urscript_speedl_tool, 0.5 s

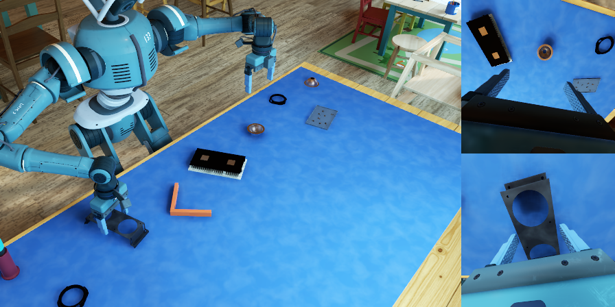R -339 1015 867, -1 100 0, -47 0 -88, 84. L 114 799 1321, 0 100 0, 68 0 73, 110. Base. Camera 1056, 1 65 76, 100 -2 0

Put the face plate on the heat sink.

speedl(in_tool([-0.001, -0.001, 0.000, 0.00, 0.00, -0.01]), a=5) # right
rq_move(111) # right
speedl(in_tool([0.000, 0.000, 0.000, 0.00, 0.00, 0.00]), a=5) # left
rq_move(0) # left
set_base([0.000, 0.000, 0.000])
